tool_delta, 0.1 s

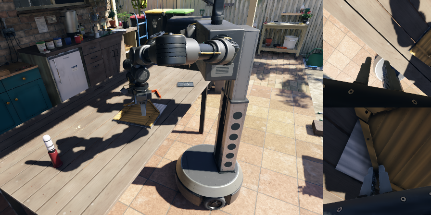R -224 720 1303, 0 100 0, 42 0 -91, 9. L -111 529 847, 0 100 0, -2 0 100, 25. Base. Camera 767, -2 51 86, 100 4 0

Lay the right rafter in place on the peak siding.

R502500506500500500491
